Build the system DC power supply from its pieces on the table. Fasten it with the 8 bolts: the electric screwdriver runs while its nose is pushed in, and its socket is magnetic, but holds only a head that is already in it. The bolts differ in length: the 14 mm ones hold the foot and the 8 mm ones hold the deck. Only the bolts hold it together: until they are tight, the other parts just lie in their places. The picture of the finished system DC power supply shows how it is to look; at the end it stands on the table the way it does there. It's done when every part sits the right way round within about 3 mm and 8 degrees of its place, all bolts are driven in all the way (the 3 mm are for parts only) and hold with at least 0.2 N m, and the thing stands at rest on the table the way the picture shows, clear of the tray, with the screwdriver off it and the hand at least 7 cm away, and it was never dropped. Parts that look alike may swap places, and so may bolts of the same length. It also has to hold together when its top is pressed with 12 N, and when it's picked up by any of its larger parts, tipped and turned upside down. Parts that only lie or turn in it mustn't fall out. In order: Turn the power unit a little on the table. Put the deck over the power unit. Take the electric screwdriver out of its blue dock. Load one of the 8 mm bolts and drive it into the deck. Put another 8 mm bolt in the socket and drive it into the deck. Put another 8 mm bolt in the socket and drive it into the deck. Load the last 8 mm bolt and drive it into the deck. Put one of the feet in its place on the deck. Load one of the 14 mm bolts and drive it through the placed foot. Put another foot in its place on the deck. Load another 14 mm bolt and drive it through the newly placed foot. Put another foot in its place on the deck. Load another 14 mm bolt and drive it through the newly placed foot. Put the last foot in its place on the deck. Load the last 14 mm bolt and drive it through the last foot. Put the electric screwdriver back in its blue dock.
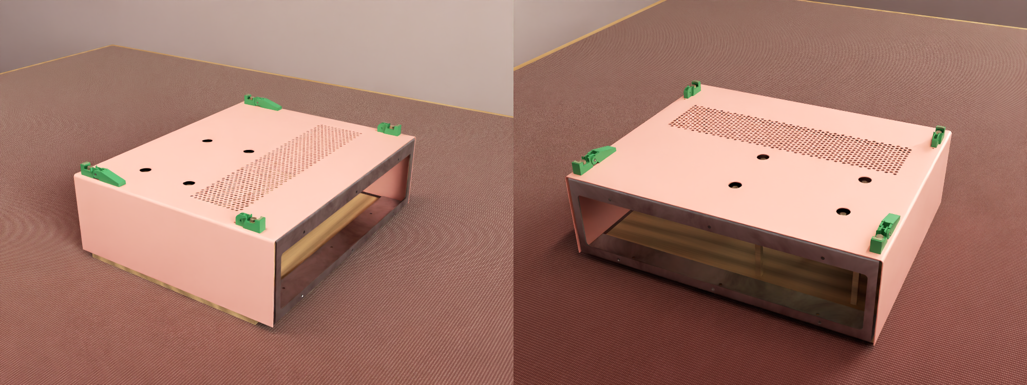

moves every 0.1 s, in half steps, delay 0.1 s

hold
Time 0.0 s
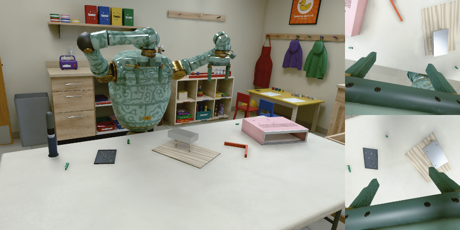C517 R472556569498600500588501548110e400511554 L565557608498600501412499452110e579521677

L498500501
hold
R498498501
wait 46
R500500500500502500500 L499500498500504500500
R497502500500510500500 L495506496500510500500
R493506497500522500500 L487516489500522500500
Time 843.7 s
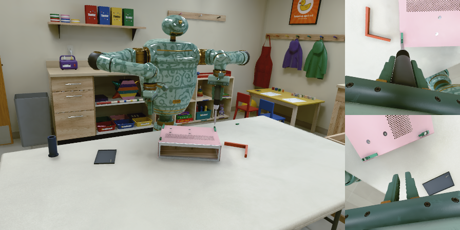C517 R473597566503600501480501402014e402534583 L564580591500600501404499528033e607527650

hold
hold
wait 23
L501500502
L502504506
L502508506
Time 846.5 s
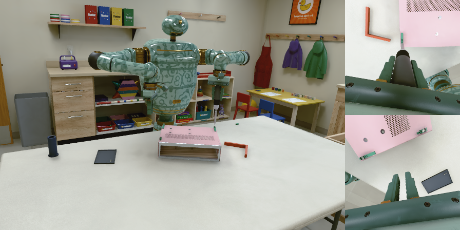C517 R473597566502600501480501402014e402534583 L564581592500600501404499528033e607528650

L502508506
L502508503
L502508503
L500506503
L500504503
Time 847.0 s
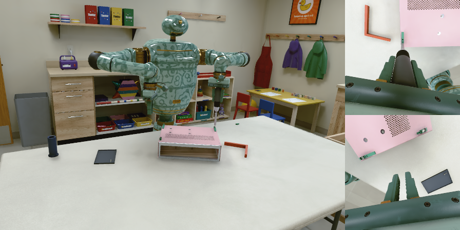C517 R473597566502600501480501402014e402534583 L564584592500600501404499528033e608530651

L498502501
hold
L498498501
hold
hold
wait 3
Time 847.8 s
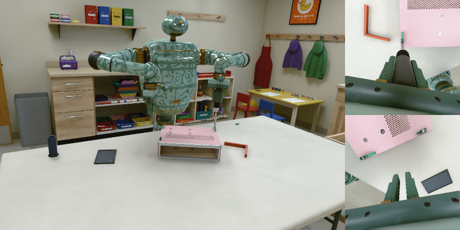C517 R473597566502600501480501402014e402534583 L564585592500600501404499528033e608530651

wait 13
L501500502
hold
L500502503
L498504504
L500504503
L501502502
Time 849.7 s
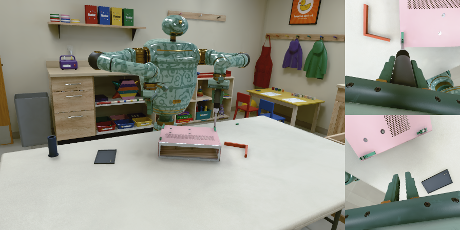C517 R473597566502600501480501402014e402534583 L564586593499600501404499528033e608531651

hold
hold
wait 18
L498500501
hold
L497500500
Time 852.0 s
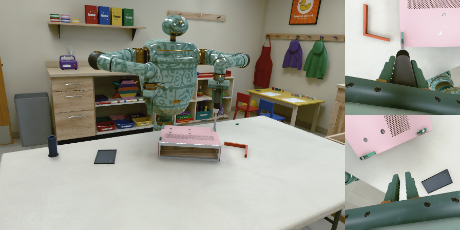C517 R473597566502600501480501402014e402534583 L564586593500600501404499528033e608531651

hold
hold
hold
L500500503
hold
hold
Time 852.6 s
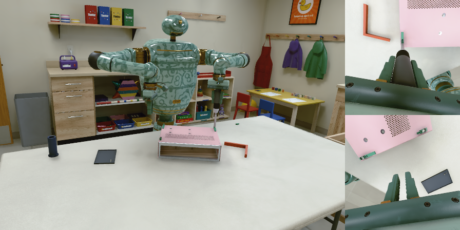C517 R473597566502600501480501402014e402534583 L564586593500600501404500528033e608531651

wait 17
L501500502
hold
L502498499
L500500497
hold
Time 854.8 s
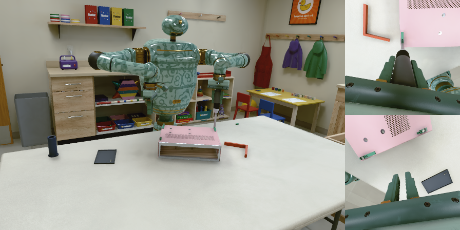C517 R473597566502600501480501402014e402534583 L564586593499600501404499528033e608531651

hold
hold
L501498502
L502498503
hold
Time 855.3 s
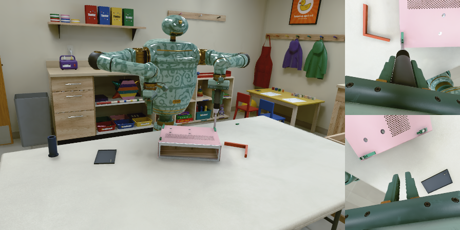C517 R473597566502600501480501402014e402534583 L564586593499600501404499528033e608531651

hold
hold
hold
hold
hold
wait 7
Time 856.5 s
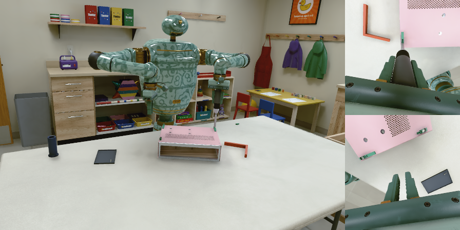C517 R473597566502600501480501402014e402534583 L564586593499600501404499528033e608531651

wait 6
L498500501
L498504501
L501506502
hold
hold
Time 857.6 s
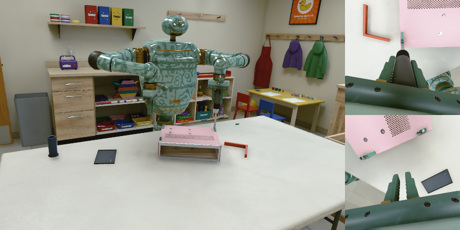C517 R473597566502600501480501402014e402534583 L564587593499600500404499528033e608531651

L501506502
hold
hold
L501506502
hold
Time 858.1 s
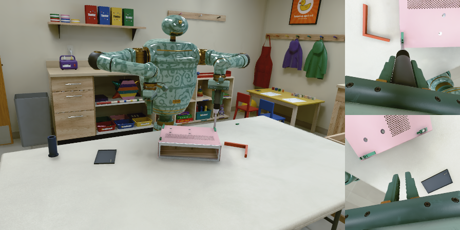C517 R473597566502600501480501402014e402534583 L564587593499600500404499528033e608532651

hold
L501506502
L501508502
hold
hold
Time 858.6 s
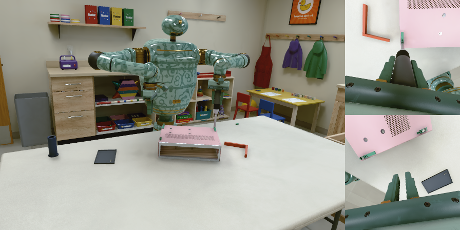C517 R473597566502600501480501402014e402534583 L564587593499600500404499528033e608532651

hold
hold
hold
hold
hold
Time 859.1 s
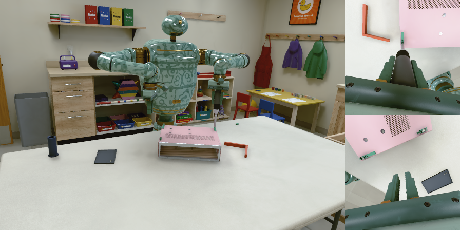C517 R473597566502600501480501402014e402534583 L564587593499600500404499528033e608532651

Le497478500
hold
hold
L501508502
hold
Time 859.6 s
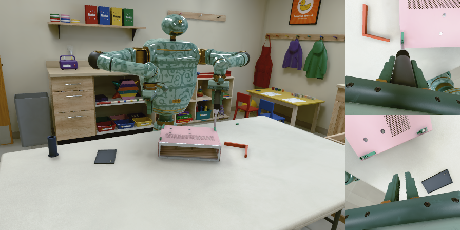C517 R473597566502600501480501402014e402533583 L564587593499600500404499528033e608529651

R500498500
L501506502
hold
hold
hold
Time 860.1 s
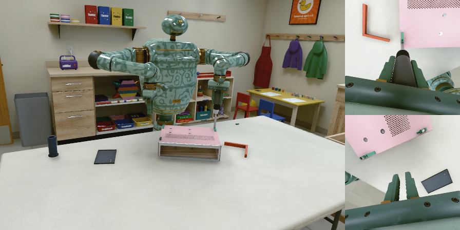C517 R473597566502600501480501402014e402533583 L564588593499600501404499528033e608529651

L501506502
hold
L501508502
hold
hold
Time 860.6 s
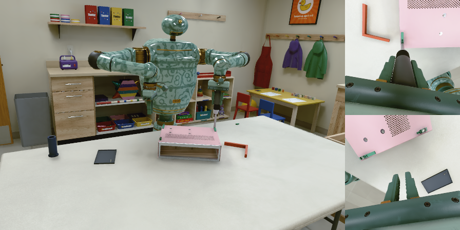C517 R473597566502600501480501402014e402533583 L564588593499600500404499528033e608529651

hold
hold
hold
hold
L501508502
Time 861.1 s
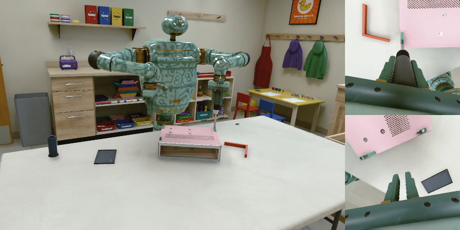C517 R473597566502600501480501402014e402533583 L564588593499600501404499528033e608529651

hold
hold
hold
hold
hold
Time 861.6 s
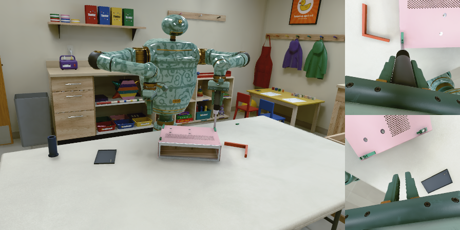C517 R473597566502600501480501402014e402533583 L564588593499600500404499528033e608529651

hold
hold
hold
L501508502
hold
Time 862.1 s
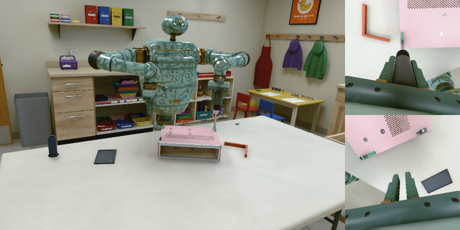C517 R473597566502600501480501402014e402533583 L564588593499600500404499528033e608529651

hold
hold
hold
hold
hold
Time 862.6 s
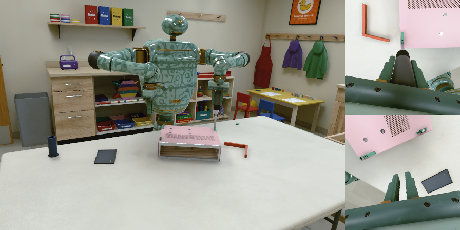C517 R473597566502600501480501402014e402533583 L564588593499600500404499528033e608530651

hold
hold
hold
hold
hold
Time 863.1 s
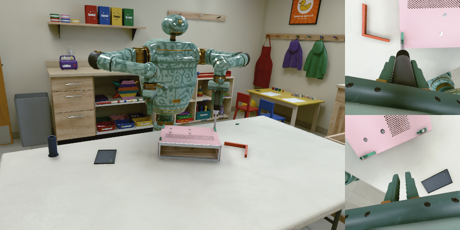C517 R473597566502600501480501402014e402533583 L564588593499600500404499528033e608530651

hold
hold
hold
hold
hold
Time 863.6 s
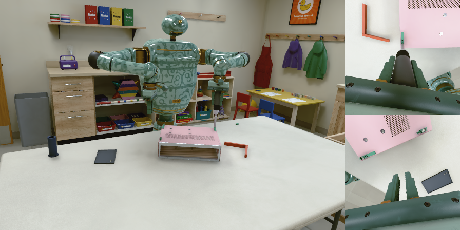C517 R473597566502600501480501402014e402533583 L564588593499600500404499528033e608530651

hold
hold
hold
hold
hold
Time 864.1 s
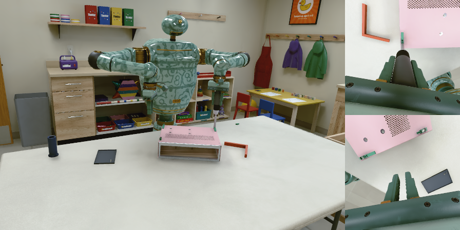C517 R473597566502600501480501402014e402533583 L564588593499600500404499528033e608530651

hold
hold
hold
hold
hold
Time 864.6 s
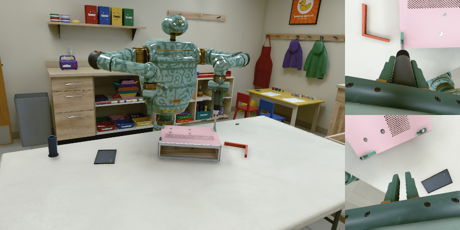C517 R473597566502600501480501402014e402533583 L564588593499600500404499528033e608530651

hold
hold
hold
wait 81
R500494500 L500504500
R501488502 L498500501
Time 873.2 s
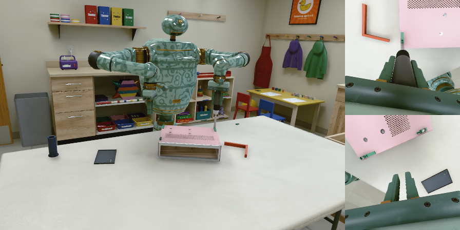C517 R473597566502600501480501402014e402533583 L564588593499600500404499528033e608529651

R508482504498494501500 L500492503
R516482505497486500500 L502484506
R535488511496470498500 L512476513
R554498520493458497504 L523470525
R573508526490446497500 L538478539
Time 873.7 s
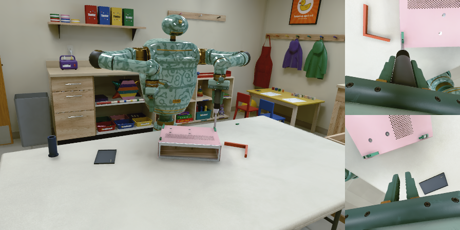C517 R478593568503600499496499400014e408532580 L566585594499600500404499528033e610526654

R582518527489438495500 L552488551
R583520529489434495500 L562490561
R580520531488434497506 L565488569
R577520535486434498500 L568488574
R579518537486436501505 L571488574
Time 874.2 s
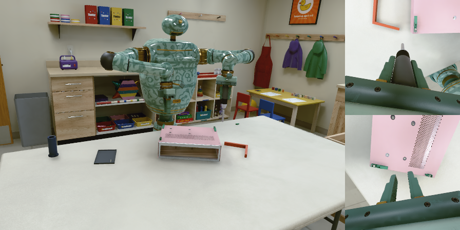C517 R500598575508599491551488415024e426533573 L581582609499600500404499528033e622525672

R574520538486436501500 L570490573
R570520538484434502505 L567490572
R567524541484436502500 L566490571
R569524541482436503504 L567490568
R571526543481436504500 L567490568
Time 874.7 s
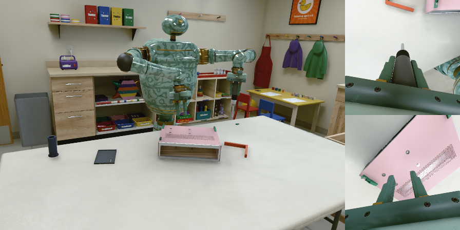C517 R520604586514598484590481460038e448533571 L599580628500600500404499528033e629527697

R573524543481436504500 L567488568
R573524543480438507500 L563488566
R574524540479438508500 L555490559
R574522538479438508500 L542494541
R573522536480438510505 L528496524
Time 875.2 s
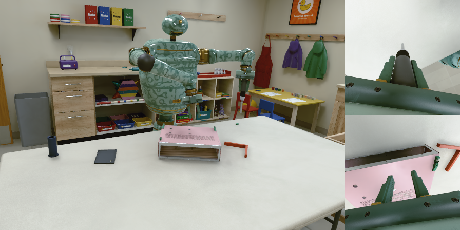C517 R540611598519595475597486520038e474533576 L615578644499600501404499528033e629528717

R566520533480444510500 L513498511
R557516530481452509500
R542510524486464505497
R527504513491478504500
R512500506496490501500
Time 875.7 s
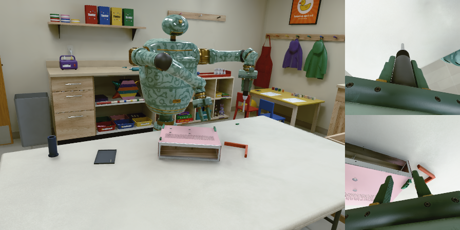C517 R554616606524592469579500561040e489532584 L618578646500600501404499528033e629529718

R504500502
hold
R498500501500500500500
R498498501
hold
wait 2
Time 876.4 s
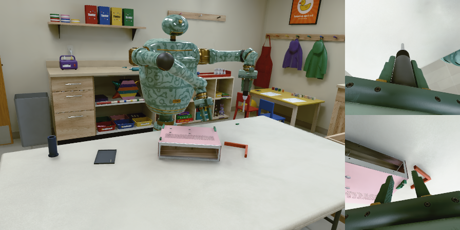C517 R556616606524592469578501563040e490532584 L618578646500600501404499528033e629529718

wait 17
B500501500
B498504500
B496508500
B495512500
B493516500
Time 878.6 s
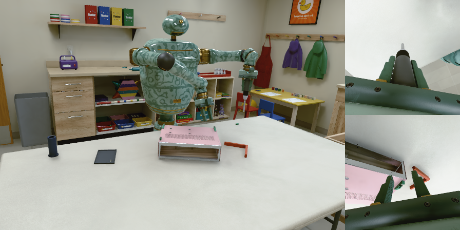C517 R558616609524592469578501563040e492532587 L620578649500600501404499528033e631529721

B491520500
B490524500
B488527500
B487530500
B485534500
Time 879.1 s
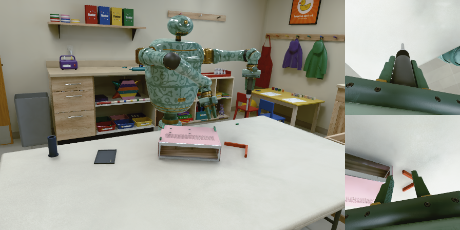C517 R566616620524592469578501563040e501532598 L629578660500600501404499528033e640529732

B484537500
B483538501
B482540501
B482542500
B481543500
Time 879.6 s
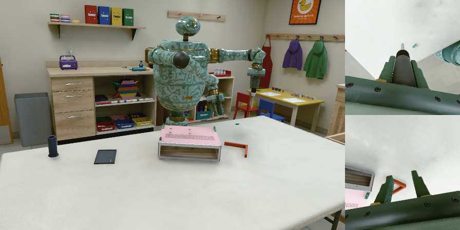C517 R580616638524592469578501563040e515532616 L643578678500600501404499528033e654529750

B481544500
B481544500
B481544500
B481544500
B481543500
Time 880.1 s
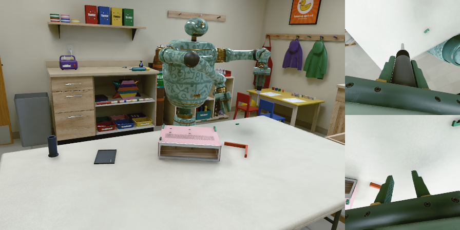C517 R596616658524592469578501563040e531532636 L659578698500600501404499528033e670529770

B482541501
B483539501
B484537500
B484535500
B486532500
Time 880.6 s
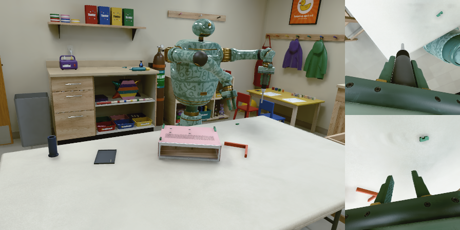C517 R610616676524592469578501563040e545532654 L673578716500600501404499528033e683529788

L498496501 B487529500
B489525500
B491521500
B492518500
B494514500
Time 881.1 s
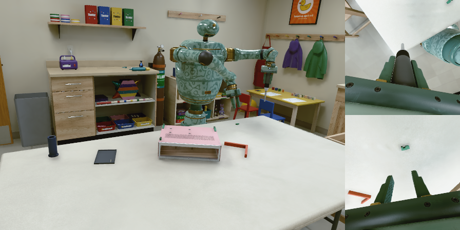C517 R619616687524592469578501563040e553532665 L681578727500600501404499528033e692529799

B496510500
B498505500
hold
hold
hold
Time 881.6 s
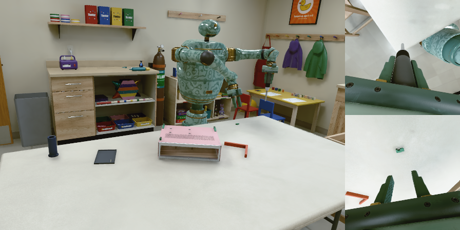C517 R620616689524592469578501563040e555532667 L683578729500600501404499528033e694529801

hold
hold
hold
hold
hold
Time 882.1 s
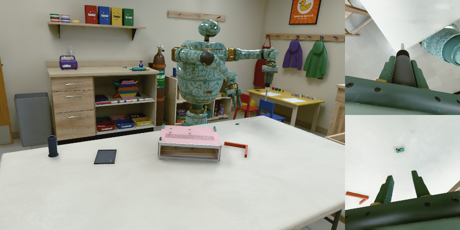C517 R621616689524592469578501563040e555532667 L683578729500600501404499528033e694529801

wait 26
R498504501
R498512501
R501524502
R502536503
R507546503
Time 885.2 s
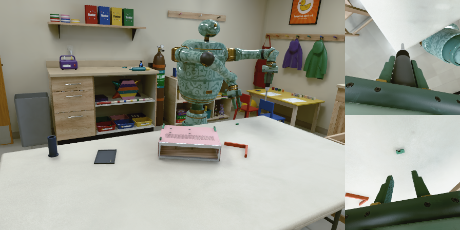C517 R621620689524592469578501563040e556535668 L683578729500600501404499528033e694529801

R507552503
R505554504
R502552503
R501548502
R503540500
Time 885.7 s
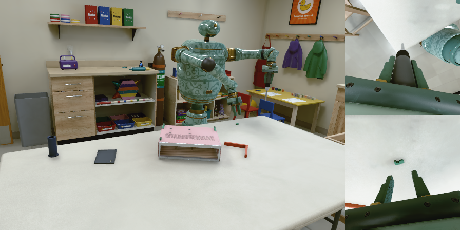C517 R622634690524592469578501563040e558545671 L683578729500600501404499528033e694529801

R500530500
R497518500
R498508501
hold
hold
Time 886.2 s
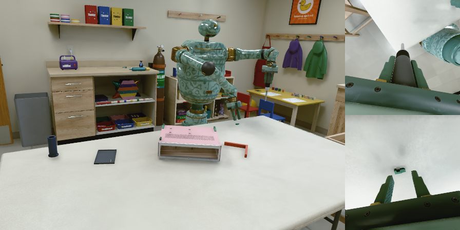C517 R623640690524592469578501563040e559549672 L683578729500600501404499528033e694529801

hold
hold
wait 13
R498500501500502500497
R498504497
R495510494500500500497
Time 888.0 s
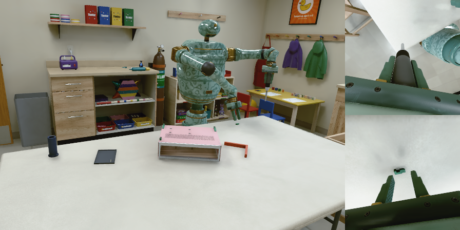C517 R622640690524592469578501562037e559549672 L683578729500600501404499528033e694529801

R496516491500498500500
R496520491
R496522495
R499518498
R500512500
